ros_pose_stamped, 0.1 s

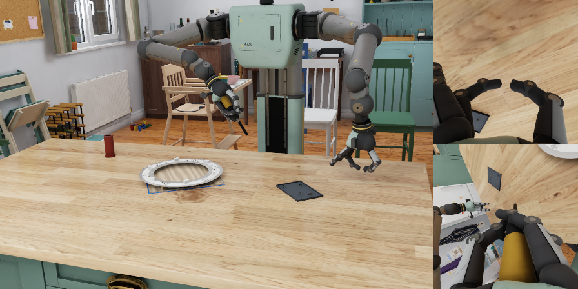R 467 50 209, 25 74 -62, -21 -59 -78, 21, tips 0 -3 143, 23 -7 141, 0 36 147, -23 -10 140. L 529 549 57, -11 3 -99, 32 95 -1, 13, tips 0 16 128, 23 -103 129, 0 -14 130, -23 -102 129. Base. Camera 2099 884 622, -83 -47 -28, -48 87 -4
right_pose: {position: {x: 0.4671, y: 0.0499, z: 0.2085}, orientation: {x: -0.889, y: 0.151, z: -0.067, w: 0.428}}
right_gripper: {position: 0.0213}
right_thumb: {thumb_x: 0.0000, thumb_y: -0.0025, thumb_z: 0.1433}
right_index: {index_x: 0.0230, index_y: -0.0073, index_z: 0.1409}
right_middle: {middle_x: 0.0000, middle_y: 0.0364, middle_z: 0.1469}
right_ring: {ring_x: -0.0230, ring_y: -0.0098, ring_z: 0.1400}
left_pose: {position: {x: 0.5294, y: 0.5493, z: 0.0570}, orientation: {x: -0.160, y: -0.986, z: -0.005, w: 0.054}}
left_gripper: {position: 0.0129}
left_thumb: {thumb_x: 0.0000, thumb_y: 0.0163, thumb_z: 0.1283}
left_index: {index_x: 0.0230, index_y: -0.1030, index_z: 0.1287}
left_middle: {middle_x: 0.0000, middle_y: -0.0143, middle_z: 0.1303}
left_ring: {ring_x: -0.0230, ring_y: -0.1023, ring_z: 0.1292}
base: {forward: 0.0000, left: 0.0000, turn_left: 0.000}

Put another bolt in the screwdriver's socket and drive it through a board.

right_pose: {position: {x: 0.4667, y: 0.0494, z: 0.2087}, orientation: {x: -0.889, y: 0.151, z: -0.067, w: 0.427}}
right_gripper: {position: 0.0060}
right_thumb: {thumb_x: 0.0000, thumb_y: 0.0139, thumb_z: 0.1341}
right_index: {index_x: 0.0230, index_y: -0.0079, index_z: 0.1406}
right_middle: {middle_x: 0.0000, middle_y: 0.0076, middle_z: 0.1385}
right_ring: {ring_x: -0.0230, ring_y: -0.0100, ring_z: 0.1399}
left_pose: {position: {x: 0.5296, y: 0.5491, z: 0.0572}, orientation: {x: -0.160, y: -0.986, z: -0.005, w: 0.054}}
left_gripper: {position: 0.0128}
left_thumb: {thumb_x: 0.0000, thumb_y: 0.0162, thumb_z: 0.1284}
left_index: {index_x: 0.0230, index_y: -0.1024, index_z: 0.1290}
left_middle: {middle_x: 0.0000, middle_y: -0.0142, middle_z: 0.1304}
left_ring: {ring_x: -0.0230, ring_y: -0.1021, ring_z: 0.1294}
base: {forward: 0.0007, left: 0.0095, turn_left: -0.109}
